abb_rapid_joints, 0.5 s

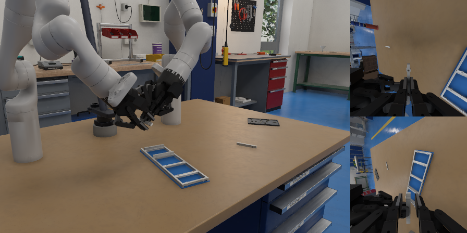R joints 12 30 18 114 -64 64 -132, 456 -121 186, 0 71 -71, 0 -71 -71, 26. L joints 42 31 19 110 -78 49 33, 428 -88 187, 0 -70 -71, 1 71 -70, 4. Camera 1093 -584 408, -71 65 -26, 67 74 1
T_ROB_R: MoveAbsJ [11.9,29.6,18.4,114.0,-63.6,64.2,-131.7], vmax, fine, tool0;
T_ROB_R: g_MoveTo 26.0;
T_ROB_L: MoveAbsJ [41.9,31.5,18.8,109.5,-78.4,49.3,33.0], vmax, fine, tool0;
T_ROB_L: g_MoveTo 4.3;

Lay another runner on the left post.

T_ROB_R: MoveAbsJ [9.3,26.7,20.4,113.2,-57.9,66.6,-129.7], vmax, fine, tool0;
T_ROB_R: g_MoveTo 29.0;
T_ROB_L: MoveAbsJ [43.3,29.9,21.6,109.3,-74.1,49.9,34.0], vmax, fine, tool0;
T_ROB_L: g_MoveTo 0.0;
